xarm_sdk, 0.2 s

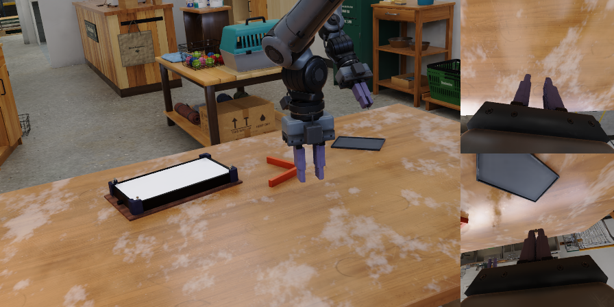R 14 -234 135, -20 69 -70, -96 -27 0, 6. L 281 289 152, -1 1 -100, -99 -12 0, 28. Base. Camera 452 1291 583, -1 -94 -35, -99 5 -10
right.set_servo_cartesian([14.4, -233.8, 135.5, 179.7, 45.5, -74.3])
right.set_gripper_position(57)
left.set_servo_cartesian([281.4, 289.2, 151.9, 179.7, 0.5, -83.4])
left.set_gripper_position(250)
base.move(0.0, 0.0, 0.0)

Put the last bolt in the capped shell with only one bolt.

right.set_servo_cartesian([17.5, -235.3, 135.7, 179.8, 45.3, -74.2])
right.set_gripper_position(51)
left.set_servo_cartesian([284.3, 287.9, 152.0, 179.9, 0.4, -83.4])
base.move(19.9, -13.8, 3.3)
